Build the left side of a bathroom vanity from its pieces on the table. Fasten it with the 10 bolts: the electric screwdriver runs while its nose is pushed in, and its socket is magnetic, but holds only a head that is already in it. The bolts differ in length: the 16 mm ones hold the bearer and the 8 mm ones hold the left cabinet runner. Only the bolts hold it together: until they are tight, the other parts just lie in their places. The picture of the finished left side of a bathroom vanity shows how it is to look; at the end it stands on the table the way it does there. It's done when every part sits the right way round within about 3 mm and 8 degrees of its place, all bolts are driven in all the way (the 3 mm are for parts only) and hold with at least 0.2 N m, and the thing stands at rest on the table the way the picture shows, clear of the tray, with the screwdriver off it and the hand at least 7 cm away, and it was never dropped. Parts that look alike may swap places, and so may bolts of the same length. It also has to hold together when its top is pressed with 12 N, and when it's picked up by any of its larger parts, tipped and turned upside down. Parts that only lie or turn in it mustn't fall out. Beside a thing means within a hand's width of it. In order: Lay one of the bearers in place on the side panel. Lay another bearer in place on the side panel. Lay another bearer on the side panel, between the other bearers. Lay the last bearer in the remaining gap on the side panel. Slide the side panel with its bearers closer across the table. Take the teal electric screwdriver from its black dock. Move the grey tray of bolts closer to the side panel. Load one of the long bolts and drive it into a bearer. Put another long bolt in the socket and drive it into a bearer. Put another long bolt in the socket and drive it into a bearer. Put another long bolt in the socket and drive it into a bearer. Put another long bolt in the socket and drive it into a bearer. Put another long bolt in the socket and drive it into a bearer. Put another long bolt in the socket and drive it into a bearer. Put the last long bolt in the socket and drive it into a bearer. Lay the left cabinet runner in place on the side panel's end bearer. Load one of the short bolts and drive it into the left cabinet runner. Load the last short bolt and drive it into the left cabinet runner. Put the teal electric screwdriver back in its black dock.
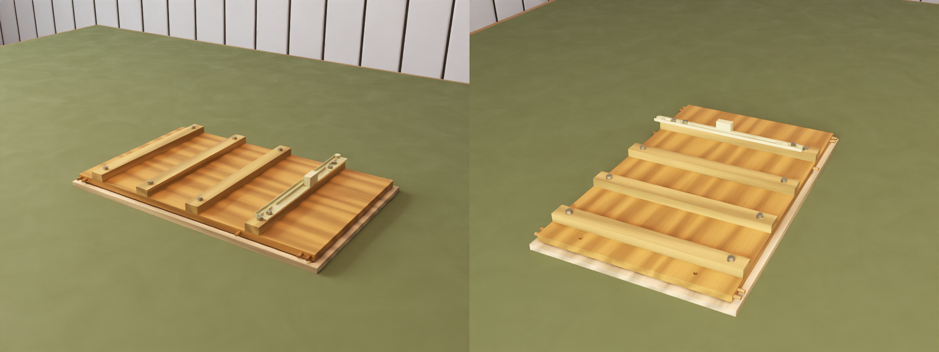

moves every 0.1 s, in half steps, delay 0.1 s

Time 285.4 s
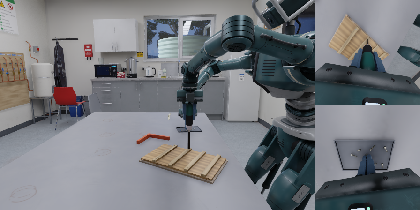C510 R547598564499600500405499468002e597501602 L536558474501600500600499493030e559476407

hold
L497510499
L497512499
hold
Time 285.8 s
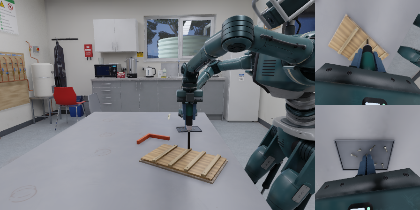C510 R547598564499600500405499468002e597501602 L535558474501600500600499493030e559476407

hold
hold
L499512498
hold
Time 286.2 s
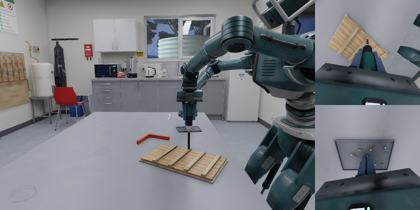C510 R547598564499600500405499468002e597501602 L535558474501600500600499493030e559476407

hold
hold
hold
hold
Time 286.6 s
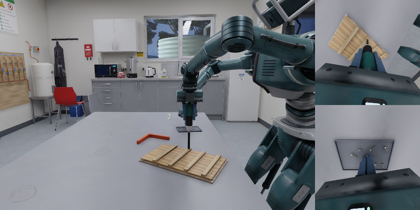C510 R547598564499600500405499468002e597501602 L535558474501600500600499493030e559476407

hold
L499512498
hold
hold
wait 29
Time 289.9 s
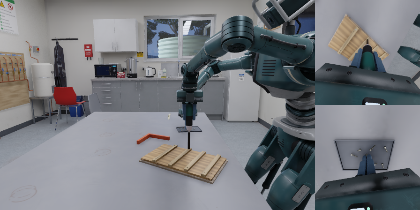C510 R547598564499600500405499468002e597501602 L535558474501600500600499493030e559476407

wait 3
R498492501 L499506498
R498480501 L499500498
R498464496 L500496500498500501500
R500452491497500499500 L500496500500500500500
R502450469491502500500 L498498486511500500500
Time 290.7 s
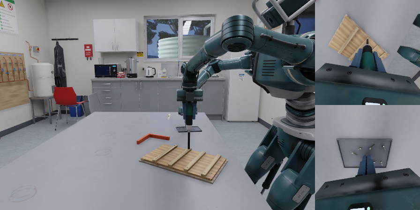C510 R547592564499600500405499468002e599498604 L535557474501600499600499493030e559476407

R504458439486502502500 L497500469523500498500
R503468413479504503500 L497502458532500499500
R505476397473504503500e484498489 L498504455534500498500
R507480396470504502500 L496508456534500498500
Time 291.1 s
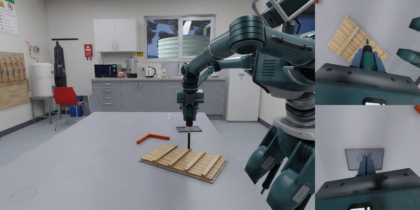C510 R548583549498599487405494471002e598497603 L535558467502598519600499493030e565480388

R509476400470504502500 L496510456534500498500
R510476399470504502500 L496508460530500498500
R509472396471504504500 L496506471523500498500
R508472394471504504500e474508481 L498502475522500499500
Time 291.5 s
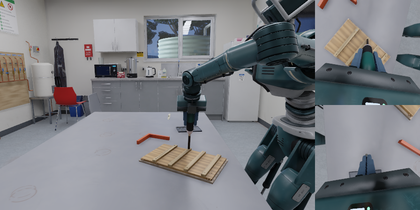C510 R550578527495594466404487476002e594499600 L534560458504591542600499493030e573488374

R505470393470504502500 L500500476523500498500
R504470395472504501500 L506490484517500499500e527512471
R506470399472504501500 L514476498511500500500
R505478421478504501500 L531456506513500499500
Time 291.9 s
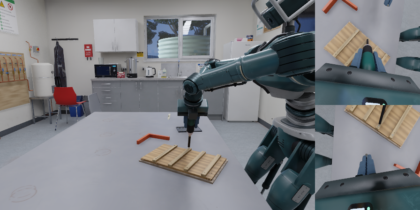C510 R551571503493585448404481482002e587500594 L535558455504584555600500493030e579492367

R501486447485502500500 L543436507516500497500
R501492471 L550424509519500498500
L551424511519500498500
L544442516516500497500
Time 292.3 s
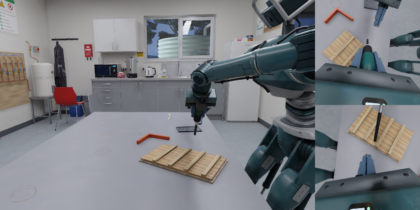C510 R552569493492580440403479485002e585502592 L544544456505576564600500493030e588490360

L533464520513500499500
L517486519
L506502515504500498500
L502506510502502499500
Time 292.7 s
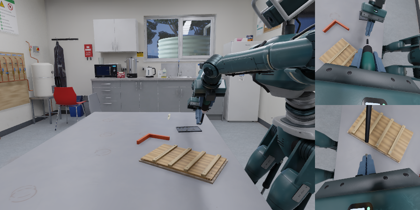C510 R552569493492580440403479485002e585502592 L550538460505571570600500493030e589490359

hold
hold
hold
hold
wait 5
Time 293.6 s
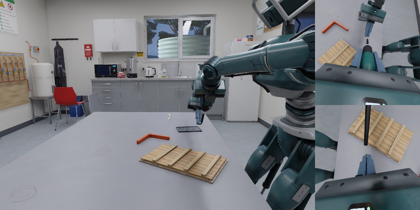C510 R552569493492580440403479485002e585502592 L550539461506571570600499492030e589490360

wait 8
L500500504
L499500512e490492507
L496500517
L494502522
L495506519
